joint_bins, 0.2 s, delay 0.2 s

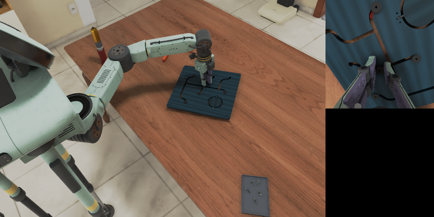R joints -42 92 86 76 -91 -91 46, 844 38 41, 5 -2 -100, -98 -18 -4, 17. Torso joints 589. Base. Camera 178 -699 1014, 31 57 -76, 80 -58 -11

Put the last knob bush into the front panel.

129 120 114 127 140 116 128 1 122 128 128 128
